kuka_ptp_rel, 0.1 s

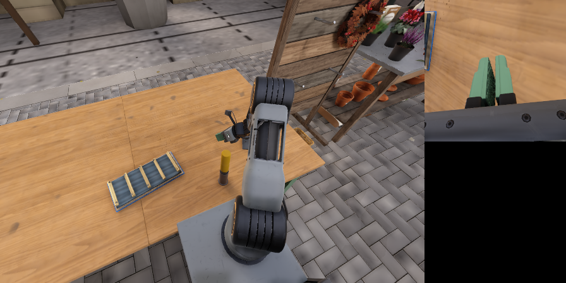R joints 32 51 105 77 51 59, 518 -115 70, 48 60 -64, 49 -79 -37, 6. Torso joints 514. Base. Camera 9 137 774, 56 -23 -79, -38 -92 0

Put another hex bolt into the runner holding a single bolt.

PTP_REL {A1 -2.78, A2 -0.37, A3 -1.05, A4 -6.28, A5 1.29, A6 4.50}
GRIP(0.0)
